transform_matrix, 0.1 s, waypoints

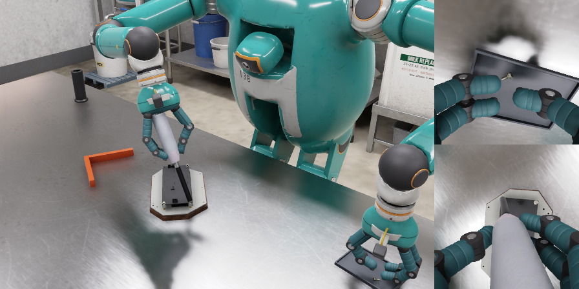R 457 -2 141, 5 37 -93, 82 -55 -18, 18, tips 0 -17 143, 12 20 145, -12 16 145. L 380 453 20, -8 -4 -100, 14 -99 2, 10, tips 0 14 129, 12 -13 131, -12 -13 131. Base. Camera 1029 642 608, -66 -59 -47, -66 75 -1
right matrix: 0.574 0.817 0.050 0.457 0.749 -0.549 0.371 -0.002 0.330 -0.175 -0.927 0.141; gripper: 0.018; thumb: 0.000 -0.017 0.143; index: 0.012 0.020 0.145; middle: -0.012 0.016 0.145
left matrix: 0.986 0.144 -0.083 0.380 0.142 -0.989 -0.037 0.453 -0.087 0.024 -0.996 0.020; gripper: 0.010; thumb: 0.000 0.014 0.129; index: 0.012 -0.013 0.131; middle: -0.012 -0.013 0.131
base: 0.000 0.000 0.000

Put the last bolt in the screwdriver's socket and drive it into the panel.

right matrix: 0.574 0.817 0.051 0.457 0.741 -0.545 0.393 -0.005 0.350 -0.188 -0.918 0.144; gripper: 0.004; thumb: 0.000 0.009 0.129; index: 0.012 -0.007 0.133; middle: -0.012 -0.002 0.138
left matrix: 0.987 0.139 -0.081 0.381 0.135 -0.990 -0.045 0.453 -0.087 0.034 -0.996 0.020; thumb: 0.000 0.015 0.130
